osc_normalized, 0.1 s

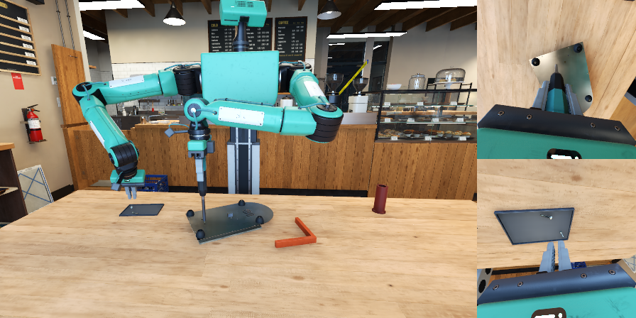R 337 -417 72, -40 -19 -89, 31 -95 7, 7. L 453 -101 199, 0 0 -100, -100 -1 0, 28. Base. Camera 1146 82 431, -97 -9 -24, -9 100 -1

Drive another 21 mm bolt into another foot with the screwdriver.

[-0.012, -0.021, 0.001, 0.021, 0.020, 0.071, 0.84, 0.000, 0.000, 0.000, 0.000, 0.000, 0.000, 1.00, 0.000, 0.000, 0.000]
